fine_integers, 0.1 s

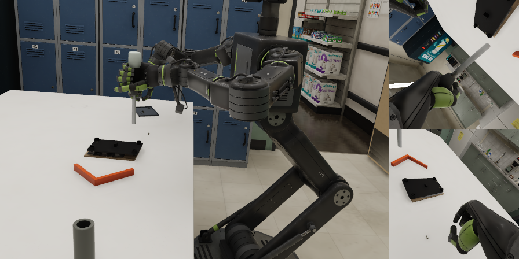R 436 -177 129, -2 5 -100, 96 29 0, 0, tips 18 36 106, 18 58 108, 7 43 74, -10 41 66, -21 39 60. L 544 156 269, 94 35 -5, -34 93 14, 0, tips 35 -65 102, 20 -38 68, 5 -37 68, -9 -32 65, -21 -30 63. Base. Camera 553 1269 507, -22 -92 -31, -98 21 7
43613,-17682,12851,-18505,-24808,-467,0,1762,3589,10641,1838,5824,10760,654,4314,7436,-991,4052,6559,-2127,3929,5960,54351,15624,26949,-1764,16231,3779,0,3491,-6526,10213,2029,-3823,6807,543,-3672,6816,-902,-3170,6464,-2130,-2999,6277,0,0,0

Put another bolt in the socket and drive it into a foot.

43546,-18552,11437,-18651,-25249,-20,0,1767,3614,10650,1799,5798,10756,651,4313,7444,-992,4055,6574,-2128,3908,5961,54325,15606,26999,-1764,16289,3767,0,3382,-6850,9968,2102,-4616,5602,630,-4268,5709,-1029,-4250,5188,-2220,-4082,4869,5,-2,0
